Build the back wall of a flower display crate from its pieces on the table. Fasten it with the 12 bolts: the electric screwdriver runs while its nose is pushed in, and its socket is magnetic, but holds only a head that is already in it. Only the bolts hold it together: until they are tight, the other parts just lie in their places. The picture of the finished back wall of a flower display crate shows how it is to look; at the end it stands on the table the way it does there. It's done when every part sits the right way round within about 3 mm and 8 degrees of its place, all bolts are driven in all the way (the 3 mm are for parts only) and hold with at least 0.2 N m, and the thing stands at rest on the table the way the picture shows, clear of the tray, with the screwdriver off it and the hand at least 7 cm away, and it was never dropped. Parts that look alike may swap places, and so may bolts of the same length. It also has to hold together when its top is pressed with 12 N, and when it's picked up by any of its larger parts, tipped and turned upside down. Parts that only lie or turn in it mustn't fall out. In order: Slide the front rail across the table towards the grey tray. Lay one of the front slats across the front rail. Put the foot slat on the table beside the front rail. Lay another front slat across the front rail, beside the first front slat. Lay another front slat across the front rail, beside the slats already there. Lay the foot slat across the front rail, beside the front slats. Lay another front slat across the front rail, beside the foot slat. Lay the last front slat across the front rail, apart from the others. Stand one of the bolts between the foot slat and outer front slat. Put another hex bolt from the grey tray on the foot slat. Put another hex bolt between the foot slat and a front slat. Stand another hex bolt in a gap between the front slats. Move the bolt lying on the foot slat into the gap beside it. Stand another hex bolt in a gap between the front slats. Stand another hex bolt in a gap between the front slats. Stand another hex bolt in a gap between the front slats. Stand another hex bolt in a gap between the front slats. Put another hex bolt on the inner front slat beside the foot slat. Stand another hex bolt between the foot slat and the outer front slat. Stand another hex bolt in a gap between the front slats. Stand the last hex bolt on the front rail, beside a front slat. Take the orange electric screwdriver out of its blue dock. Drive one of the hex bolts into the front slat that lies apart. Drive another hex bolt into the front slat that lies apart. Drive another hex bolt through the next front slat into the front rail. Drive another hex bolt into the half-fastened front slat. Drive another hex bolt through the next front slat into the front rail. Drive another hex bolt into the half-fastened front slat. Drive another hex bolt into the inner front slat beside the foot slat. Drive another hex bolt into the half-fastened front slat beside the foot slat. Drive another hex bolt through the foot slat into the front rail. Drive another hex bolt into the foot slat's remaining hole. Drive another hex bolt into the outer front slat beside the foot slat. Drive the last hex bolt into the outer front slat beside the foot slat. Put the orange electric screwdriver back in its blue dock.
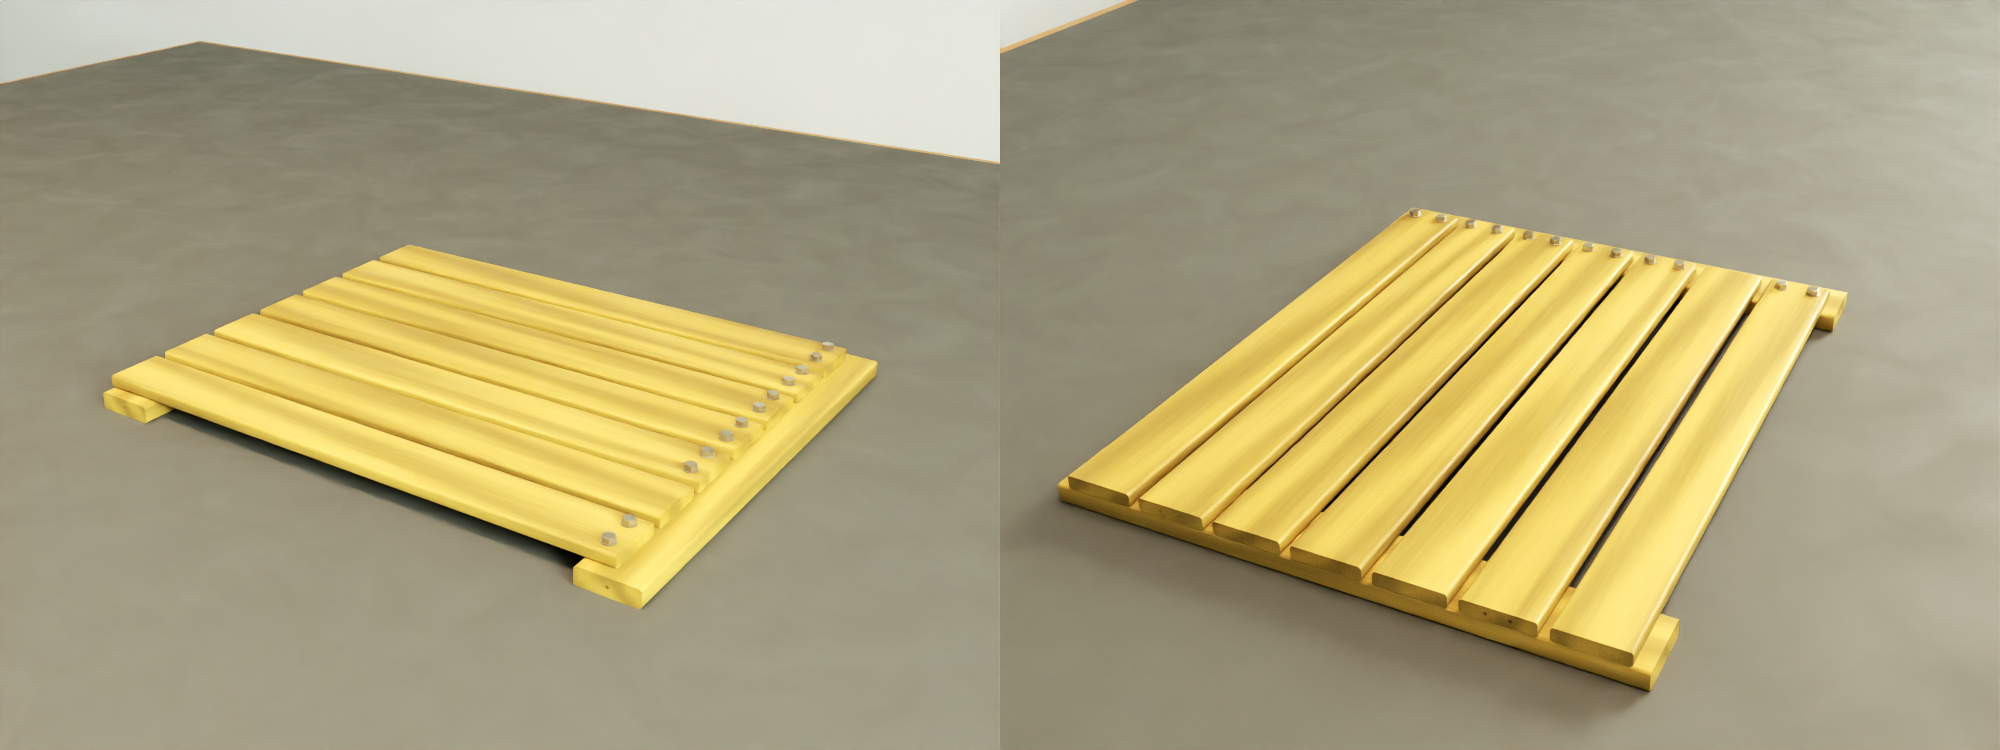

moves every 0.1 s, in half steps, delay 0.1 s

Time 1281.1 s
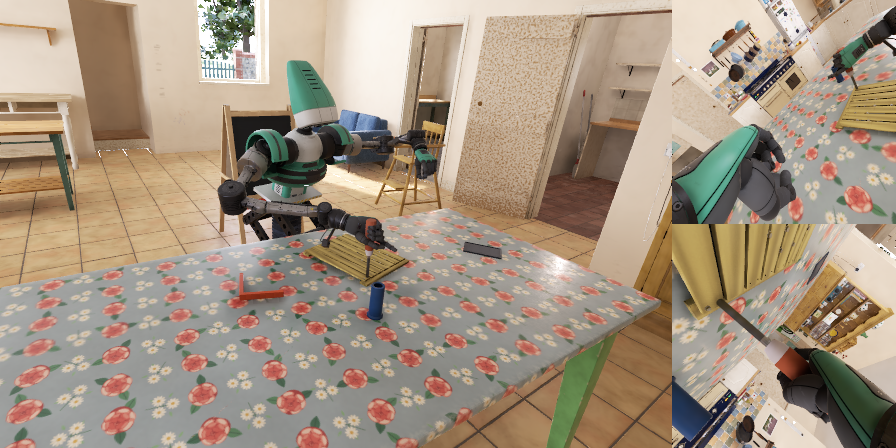C522 R539620512546509412586518547000t533578595i529610621m506534571r491530568l479528566e414605560 L594598632506596474479526594003t518466607i518440608m506457574r490460566l479461559e567584744

hold
Rl499513481
hold
R498510500
R500510502t500504496
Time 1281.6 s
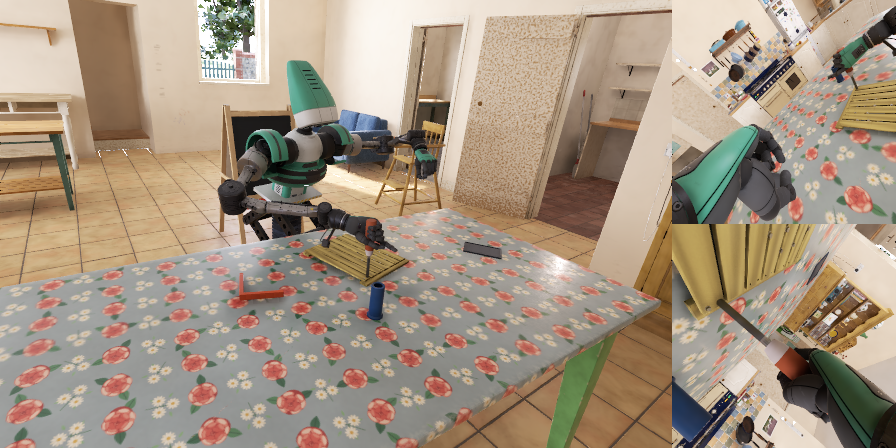C522 R539620512547509412586518547000t533578595i529610621m506534571r491530568l479528566e414605560 L594598632506596474479526594003t518466607i518440608m506457574r490460566l479461559e567584744

hold
hold
hold
hold
hold
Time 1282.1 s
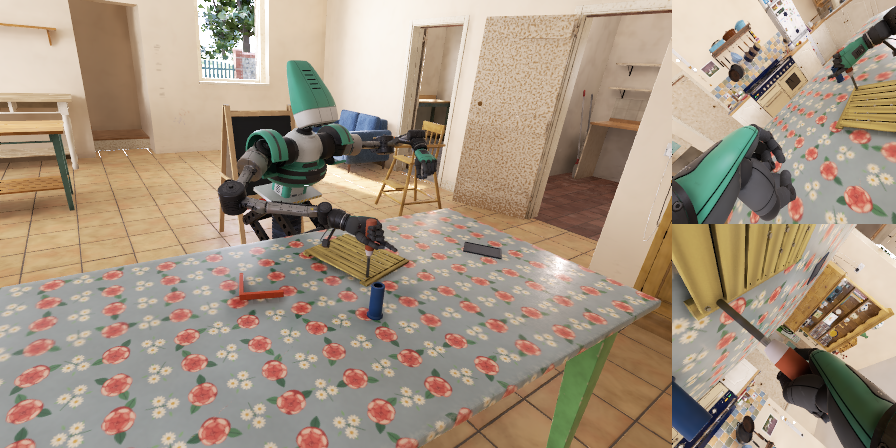C522 R539620513546509412586518547000t533578595i529610621m506534571r491530568l479528566e414605560 L594598632506596474479526594003t518466607i518440608m506457574r490460566l479461559e567584744

hold
hold
hold
hold
hold
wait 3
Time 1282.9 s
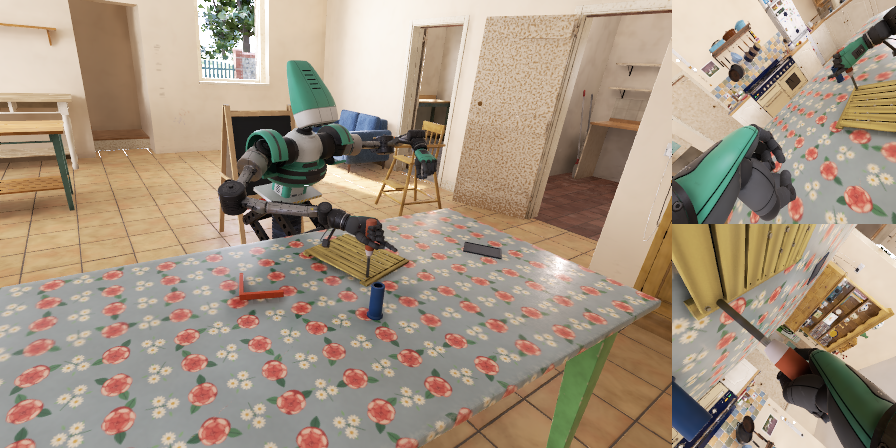C522 R539620513546509412586518547000t533578595i529610621m506534571r491530568l479528566e414605560 L594598632506596474479526594003t518466607i518440608m506457574r490460566l479461559e567584744

hold
hold
Rt499504497
hold
hold
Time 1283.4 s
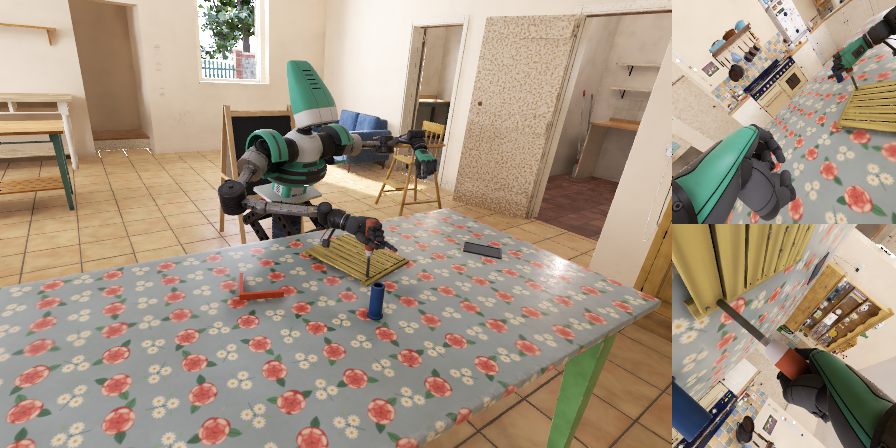C522 R539620513546509412586518547000t533578595i529610621m506534571r491530568l479528566e414605560 L594598632506596474479526594003t518466607i518440608m506457574r490460566l479461559e567584744

hold
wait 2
R500508500
R500504500
R501500504498502500500
R502494510494502501500t500504496
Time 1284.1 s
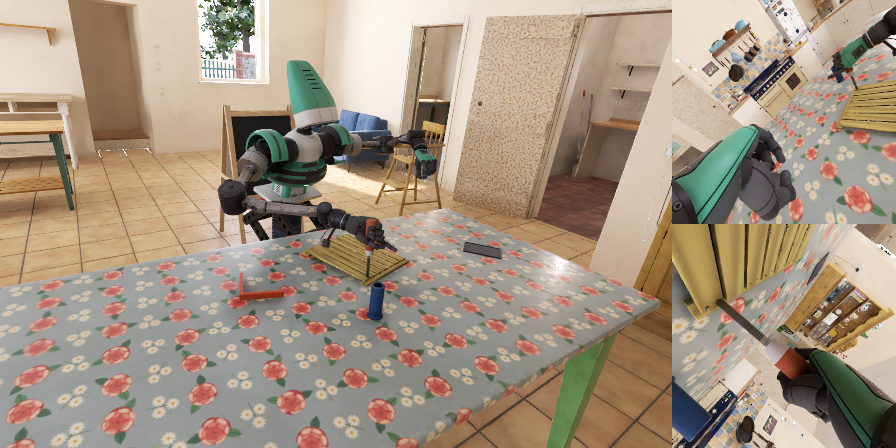C522 R539620513546509412586518547000t533578595i529610621m506534571r491530568l479528566e414604560 L594598632506596474479526594003t518466607i518440608m506457574r490460566l479461559e567584744

R505494522485500505500r499512482
R509494535475500507500
R511494543471500510500
R513496542470500510500
R513498544468500511500
